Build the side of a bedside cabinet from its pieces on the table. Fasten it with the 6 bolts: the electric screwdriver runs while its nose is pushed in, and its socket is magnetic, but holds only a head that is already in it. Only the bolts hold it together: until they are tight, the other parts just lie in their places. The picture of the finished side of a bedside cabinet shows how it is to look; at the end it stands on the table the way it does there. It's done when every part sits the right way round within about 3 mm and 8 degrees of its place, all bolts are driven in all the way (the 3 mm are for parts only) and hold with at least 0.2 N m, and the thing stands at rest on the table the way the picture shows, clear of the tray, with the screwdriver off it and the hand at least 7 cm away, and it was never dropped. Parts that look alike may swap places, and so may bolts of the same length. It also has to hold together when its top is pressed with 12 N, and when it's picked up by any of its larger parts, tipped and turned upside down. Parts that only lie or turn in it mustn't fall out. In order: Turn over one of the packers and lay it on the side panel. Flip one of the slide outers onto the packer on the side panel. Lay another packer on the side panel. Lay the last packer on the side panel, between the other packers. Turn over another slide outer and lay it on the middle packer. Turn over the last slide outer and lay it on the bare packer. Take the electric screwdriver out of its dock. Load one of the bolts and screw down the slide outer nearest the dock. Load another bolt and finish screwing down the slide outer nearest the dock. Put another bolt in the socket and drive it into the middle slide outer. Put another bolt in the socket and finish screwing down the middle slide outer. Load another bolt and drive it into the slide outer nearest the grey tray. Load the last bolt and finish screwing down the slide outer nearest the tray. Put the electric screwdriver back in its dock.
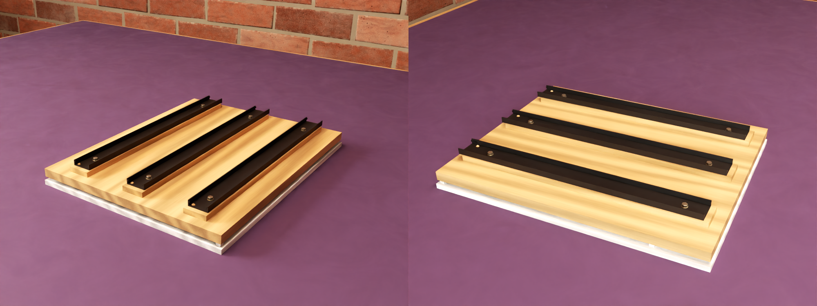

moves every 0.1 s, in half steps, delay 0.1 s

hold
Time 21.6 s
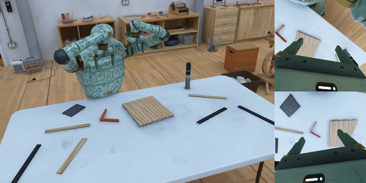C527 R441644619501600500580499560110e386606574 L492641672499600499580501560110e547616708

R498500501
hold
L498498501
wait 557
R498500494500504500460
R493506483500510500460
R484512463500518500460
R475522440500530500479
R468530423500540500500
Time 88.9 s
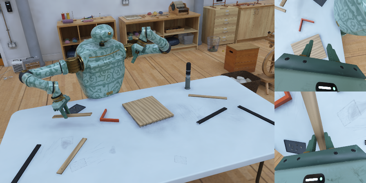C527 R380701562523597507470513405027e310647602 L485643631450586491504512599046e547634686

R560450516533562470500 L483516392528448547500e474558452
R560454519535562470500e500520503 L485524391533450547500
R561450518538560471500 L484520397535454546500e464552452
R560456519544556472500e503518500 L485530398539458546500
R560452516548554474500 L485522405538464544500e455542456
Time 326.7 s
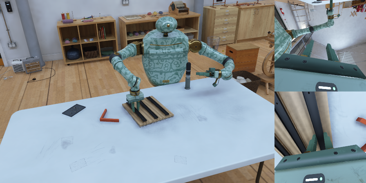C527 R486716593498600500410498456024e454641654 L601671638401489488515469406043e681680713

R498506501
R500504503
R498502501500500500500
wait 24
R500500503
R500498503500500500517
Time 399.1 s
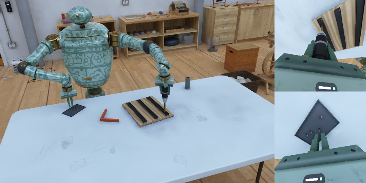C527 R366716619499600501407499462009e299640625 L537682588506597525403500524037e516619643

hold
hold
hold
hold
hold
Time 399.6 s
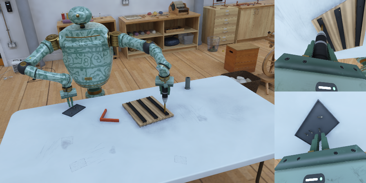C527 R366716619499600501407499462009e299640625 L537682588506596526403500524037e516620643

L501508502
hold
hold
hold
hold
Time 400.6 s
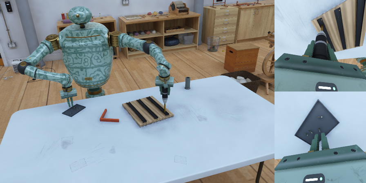C527 R366716619499600501407499462009e299640625 L537683588506596526403500524037e516620643

hold
hold
hold
hold
hold
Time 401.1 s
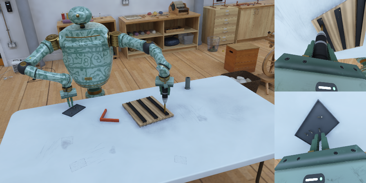C527 R366716619499600501407499462009e299640625 L537683588506596526403500524037e516620643

L501508502
hold
hold
L500506500
hold
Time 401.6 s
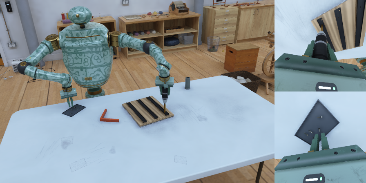C527 R366716619499600501407499462009e299640625 L537683588506597525403500524037e516620643

hold
hold
hold
L500508500
hold
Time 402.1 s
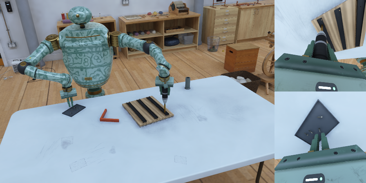C527 R366716619499600501407499462009e299640625 L537683588506596526403500524037e516620643

hold
hold
hold
hold
hold
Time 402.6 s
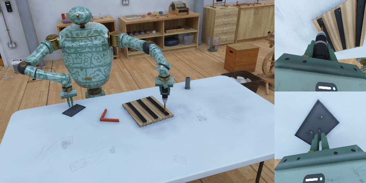C527 R366716619499600501407499462009e299640625 L537683588506596526403500524037e516620643

hold
hold
hold
hold
hold
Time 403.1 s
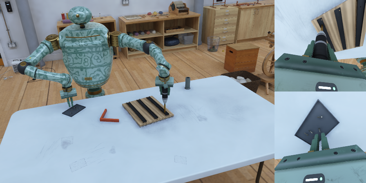C527 R366716619499600501407499462009e299640625 L537683588507596526403500524037e516620642

hold
hold
hold
hold
hold
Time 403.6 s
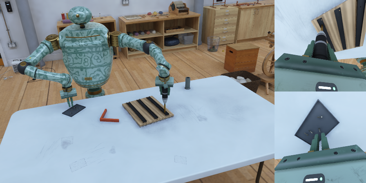C527 R366716619499600501407499462009e299640625 L537683588507596526403500524037e516620642

hold
hold
hold
hold
R500502500
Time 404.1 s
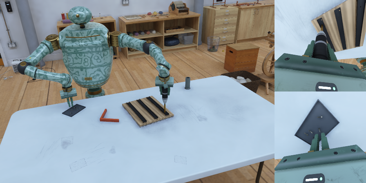C527 R366716619499600501407499462009e299640625 L537683588507596526403500524037e516620642

R501508502
R501514502
R502522499
R500526497
R500524497
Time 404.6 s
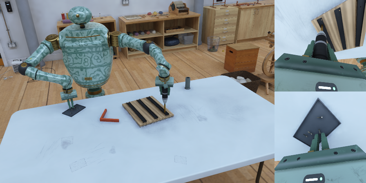C527 R366720619499600501407499462009e300641625 L537683588507596526403500524037e516620642

R502518499
R502510499 L501506502
R500506500
L500508500
L500508500
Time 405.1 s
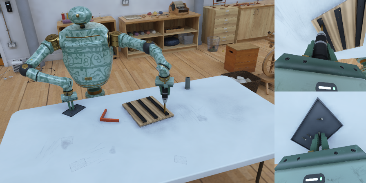C527 R366724619499600500407499462009e300644626 L537683588506597525403500524037e516620643

R500502500500500500491
hold
hold
hold
hold
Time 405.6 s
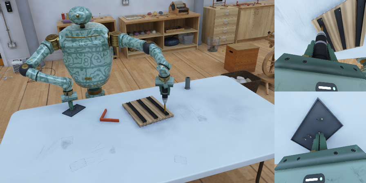C527 R366724619499600500407499462001e300644626 L537683588506596526403500524037e516620643

hold
hold
hold
hold
hold
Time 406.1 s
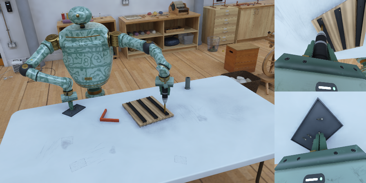C527 R366724619499600500407499462001e300644626 L537683588506596526403500524037e516620643

hold
hold
hold
hold
hold
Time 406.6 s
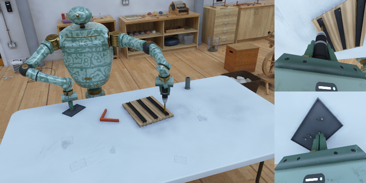C527 R366724619499600500407499462001e300644626 L537683588506596526403500524037e516620643

hold
hold
hold
hold
hold
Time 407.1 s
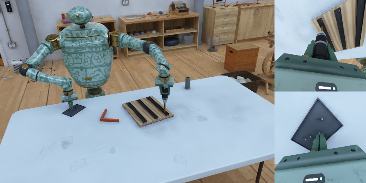C527 R366724619499600500407499462001e300644626 L537683588506596526403500524037e516620643

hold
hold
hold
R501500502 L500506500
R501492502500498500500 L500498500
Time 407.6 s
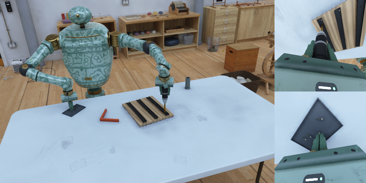C527 R366724619499600500407499462001e300644626 L537683588506596526403500524037e516620643

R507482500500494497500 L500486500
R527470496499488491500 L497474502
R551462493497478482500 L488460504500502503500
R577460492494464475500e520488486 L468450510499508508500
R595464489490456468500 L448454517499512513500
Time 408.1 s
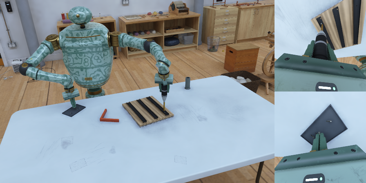C527 R374717617508600500414507450002e301642625 L536677588505597525403499525037e517617644

R605468485488452465500 L427464522500516517500
R607472486484452463500 L408474525499520523500
R611476484479452463500 L399478527498522526500
R612480482476452463500 L397480531498524526500
R611482481474454462500 L397484531498524526500
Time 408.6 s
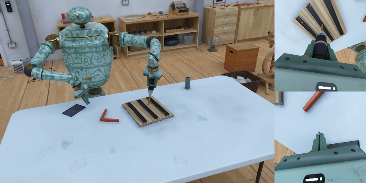C527 R404710613540592496449519416001e310643622 L513669594492597524411483542037e523614652

R607486481469456463500 L395486532497522527500
R603488484468460464500e546524499 L393490531494522526500
R591492487470466467500 L395494532494522526500
R568496492476476476500 L397498531494522526500
R543498495484486484500 L397500528493522525500
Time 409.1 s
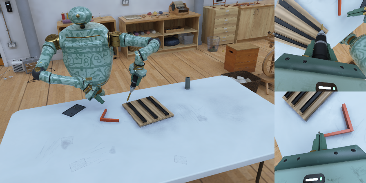C527 R431707608567574495488504401001e323649621 L486667602476594522428467561037e525617657

R518500497493494493500 L401504526492520523500
R503500500498498497500 L413506522492518523500
L435504519494514516500
L459502511495508511500
L481500504
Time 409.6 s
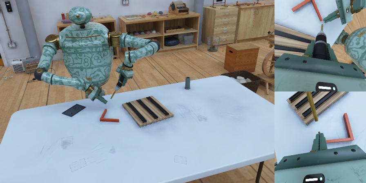C527 R435707607571570494492499400001e326651622 L464669608463591521445461574037e524621656

L494498502
L498498501501500502500
hold
hold
hold
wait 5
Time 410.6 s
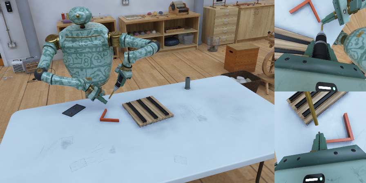C527 R435707607571570494492500400001e326651622 L463670608462590521447460574037e524622656

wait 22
L498498501
L492508503
L488516504
L487516502
L490510502
L494504502
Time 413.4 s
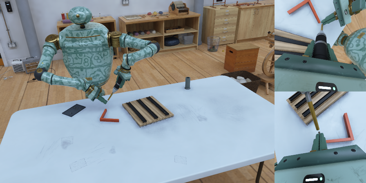C527 R435707607571570494492500400001e326651622 L460673608462590521447460574037e524624655

hold
hold
R500498500
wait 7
L500498500496508501500
L499500498487520502500
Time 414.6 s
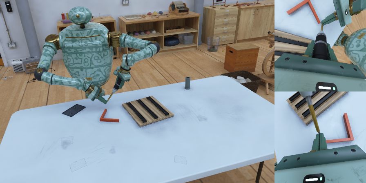C527 R435707607571570494492499400001e326651622 L460674608462590521447460575037e523624655

L496502498480528502500
L496502498477532502500
L497502500477532502500
L500502500478530503500
hold
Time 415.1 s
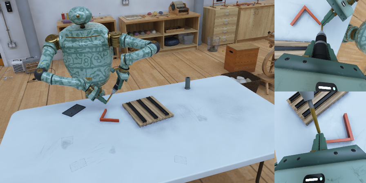C527 R435707607571570494492500400001e326651622 L459675608465593513470476592037e524624656

L498498504506492498500
L496496505518476497500
L493496505523470498500
L495496503523468498500
L494496502522468499500
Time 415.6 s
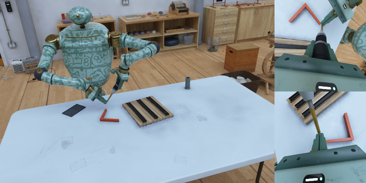C527 R435707607571570494492500400001e326651622 L459675608464592517458468585037e523624655

L497498500523468501500
L497498500523470501500
L498498501522468499500
L498498504520468498500
L497498507522468499500
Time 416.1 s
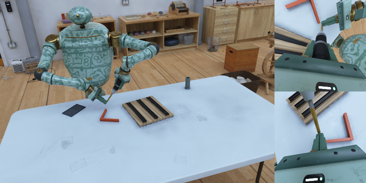C527 R435707607571570494492500400001e326651622 L458675608459588525436453560037e522626653

L496496505522468499500
L497496502522468499500
L497498502522470499500
L497498502520470498500
L497496502520470498500
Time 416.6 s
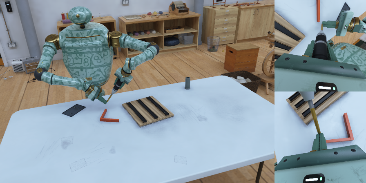C527 R435707607571570494492500400001e326651622 L458675609452583529422444528037e522627654

L497496502522468499500
L496498501522468499500
L496498501516476499500
hold
hold
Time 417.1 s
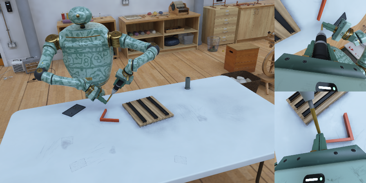C527 R435707607571570494492500400000e326651622 L457674609445578530418443498037e523628655

hold
hold
Le497520502
hold
hold
hold
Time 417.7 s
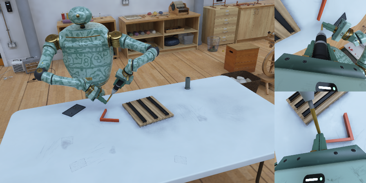C527 R435707607571570494492499400000e326651622 L457674609445578530418443498037e522631655

hold
hold
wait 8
R500498503500500500515
R500500503500500500511
hold
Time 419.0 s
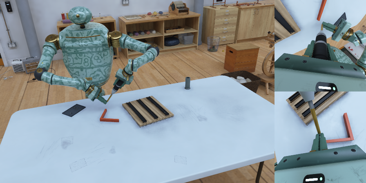C527 R435707607571570494492499400016e326651622 L457674609445578530418443498037e522631655

R496496501 L501494502
R488490501 L504490502
R477484502504504502500 L510484500
R466480504510510503500 L516478501
R458480503522522507500 L529472509499500496500
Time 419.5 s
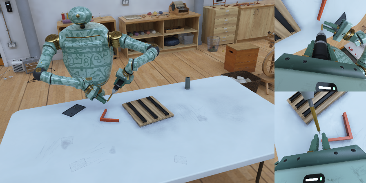C527 R433705607571571494491501400012e324650621 L458673609445578530418443498037e523630656

R453488499534536510500 L543468519498504490500
R451496500542546515500 L562472532496508483500
R448500500544552518500 L578480545496510476500
R448502500544556518500 L588486553495512472500
R447504501543558516500 L593492559494512470500
